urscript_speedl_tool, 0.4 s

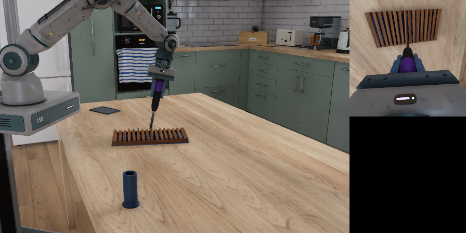R -77 333 1559, -20 98 -1, -97 -20 -13, 31. Base. Camera 513, 0 27 96, 100 0 0

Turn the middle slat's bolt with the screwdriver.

speedl(in_tool([0.000, 0.063, 0.008, 0.42, 0.01, 0.00]), a=5)
rq_move(205)
set_base([0.000, 0.000, 0.000])
